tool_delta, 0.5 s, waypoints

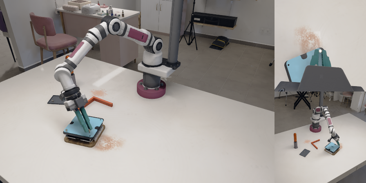R -203 609 681, 35 88 -32, -68 1 -73, 8. Camera 1455, 0 53 85, 100 0 0

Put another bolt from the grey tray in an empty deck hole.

R495500513499500500492
